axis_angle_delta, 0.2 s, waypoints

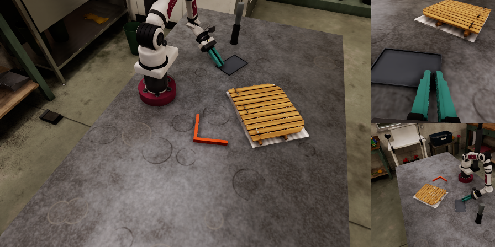R 212 294 21, 77 -36 -53, -42 -91 0, 10. Camera 403 -648 745, -23 56 -79, 93 38 0

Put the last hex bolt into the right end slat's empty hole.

position: 0.1 0.3 -0.3; rotation: 0.79 0.02 0.62 0.1
